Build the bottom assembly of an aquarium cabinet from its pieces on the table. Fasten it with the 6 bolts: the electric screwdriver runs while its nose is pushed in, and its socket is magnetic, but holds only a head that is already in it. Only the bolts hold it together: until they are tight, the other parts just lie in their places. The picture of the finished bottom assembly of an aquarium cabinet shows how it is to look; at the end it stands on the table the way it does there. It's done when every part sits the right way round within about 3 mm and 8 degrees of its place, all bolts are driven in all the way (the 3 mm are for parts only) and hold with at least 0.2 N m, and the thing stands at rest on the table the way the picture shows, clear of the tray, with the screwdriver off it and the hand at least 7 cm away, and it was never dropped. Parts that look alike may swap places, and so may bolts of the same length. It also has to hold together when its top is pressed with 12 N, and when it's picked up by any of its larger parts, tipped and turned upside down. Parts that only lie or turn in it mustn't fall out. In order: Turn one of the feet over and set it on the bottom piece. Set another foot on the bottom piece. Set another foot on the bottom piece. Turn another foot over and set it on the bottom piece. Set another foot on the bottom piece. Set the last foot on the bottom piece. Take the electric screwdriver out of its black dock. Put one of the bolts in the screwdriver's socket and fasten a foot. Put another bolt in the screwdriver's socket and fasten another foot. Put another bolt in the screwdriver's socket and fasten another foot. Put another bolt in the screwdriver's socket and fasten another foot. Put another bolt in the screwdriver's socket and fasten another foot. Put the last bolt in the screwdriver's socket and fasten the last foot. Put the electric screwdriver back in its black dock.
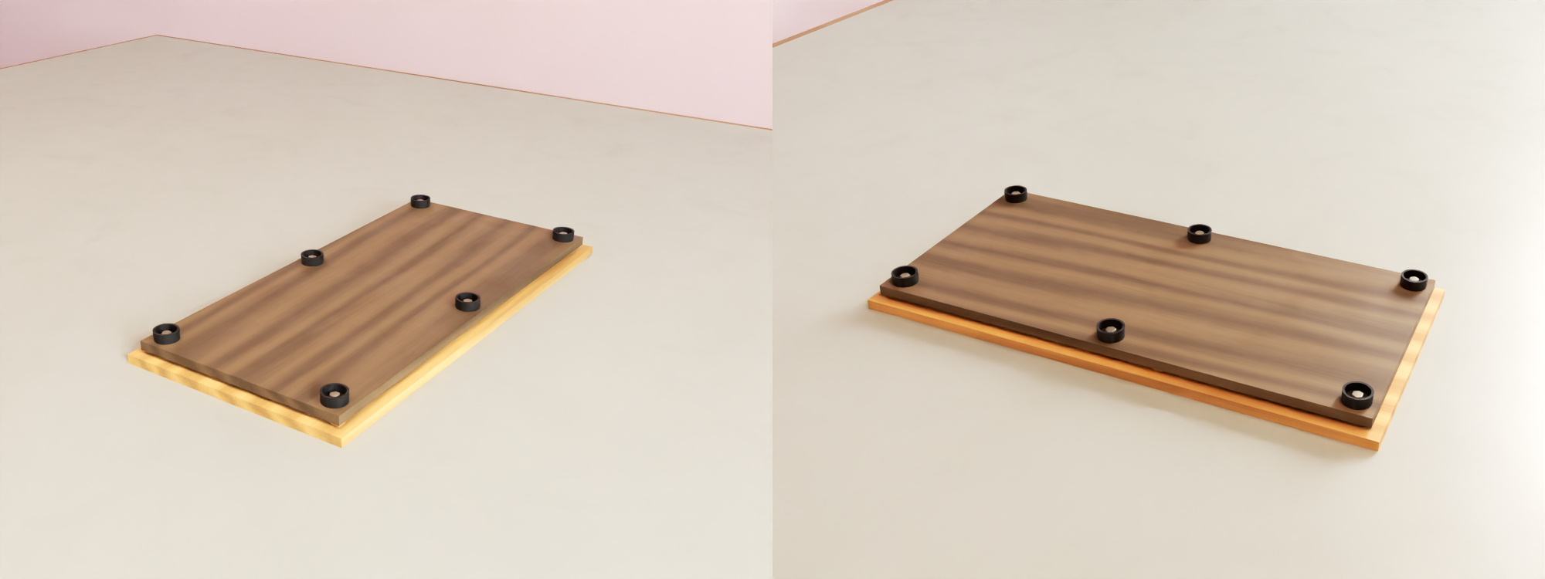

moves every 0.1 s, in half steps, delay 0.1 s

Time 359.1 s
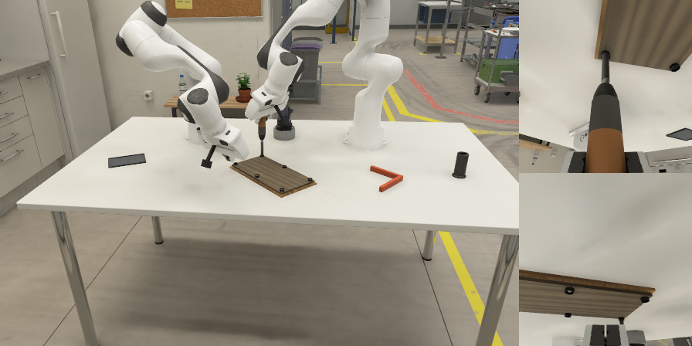C525 R473649594527589536421499562002e390542655 L497631648464588531433499426030e589509675

R605514486
R605514486
R603514487
R601516485
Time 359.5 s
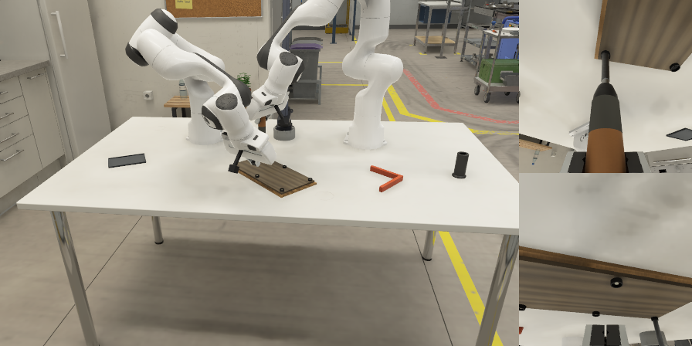C525 R495652591527589537421499561002e401549643 L497631648464588531433499426030e589509675

R591522485
R569538489
R541546492
R518540497
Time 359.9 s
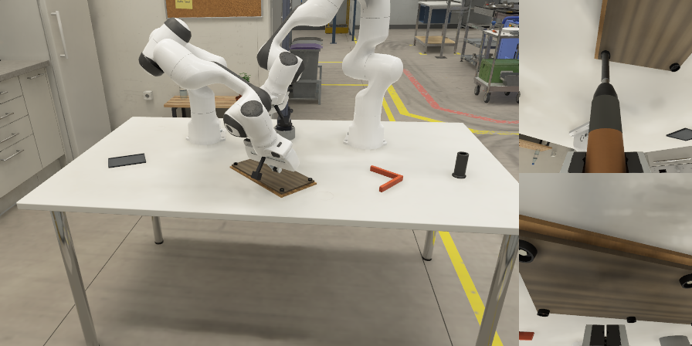C525 R513659589527589537420499561002e414556635 L497631648464588531433499426030e589509675

R503524495
R500510498
hold
hold
